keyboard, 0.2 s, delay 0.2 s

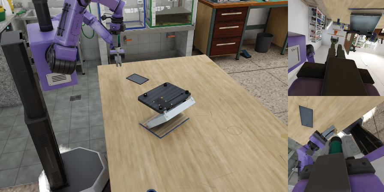R -167 468 1290, -9 100 2, -26 -1 -97, 35. L -166 606 1301, 18 22 -96, 98 0 18, 10. Base. Camera 827, -1 55 84, 100 1 0

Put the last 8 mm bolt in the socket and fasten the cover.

R> r5 s1 x35
